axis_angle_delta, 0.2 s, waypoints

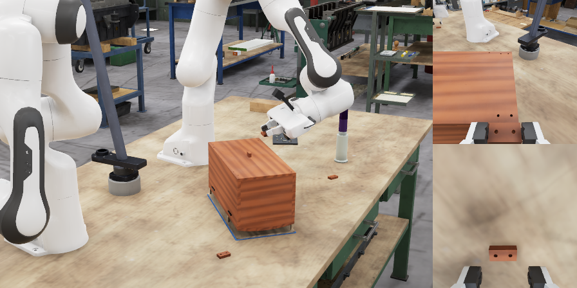R 164 -732 39, 0 0 -100, -83 56 0, 43. L 397 202 200, -69 -64 -34, -68 73 0, 30. Camera 1131 -1455 757, -46 83 -32, 88 48 -1

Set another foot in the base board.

right position: 0.2 0.0 -1.3; rotation: -0.65 0.22 0.72 0.5
left position: -0.7 -0.6 -0.2; gripper: 0.0
